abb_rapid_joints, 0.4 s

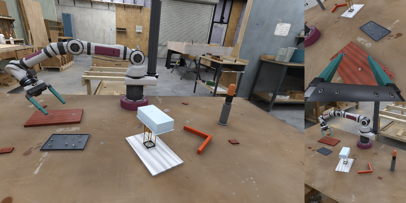R joints 80 77 41 -22 132 3, 174 -382 67, 32 70 -64, 76 -59 -27, 80. Camera 910 -54 407, -91 16 -38, 15 99 7
MoveAbsJ [80.1,76.9,41.4,-21.8,132.1,3.1], vmax, fine, tool0;
g_MoveTo 79.6;

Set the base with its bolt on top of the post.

MoveAbsJ [70.2,66.2,53.8,-26.2,110.5,7.0], vmax, fine, tool0;
